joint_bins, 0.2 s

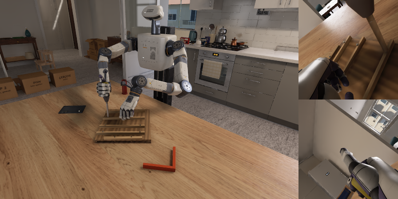R joints 83 1 -118 52 -78 -45 -95, 704 177 235, 3 98 19, 96 -8 26, 0, tips 68 93 80, 21 43 84, 5 41 81, -11 39 78, -29 45 75. L joints 43 29 -35 88 25 -79 34, 664 232 42, 0 0 -100, -100 -9 0, 4, tips 17 -33 106, 18 -61 108, 6 -43 74, -10 -40 66, -22 -39 59. Torso joints 609. Base. Camera 1277 815 564, -74 -52 -43, -58 81 1

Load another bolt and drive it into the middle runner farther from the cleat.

129 130 128 130 128 128 128 0 128 128 128 128 128 128 128 128 128 128 128 128 128 128 128 128 128 128 128 128 128 128 11 128 128 128 128 128 128 128 128 128 128 128 128 128 128 128 128 128 128 128
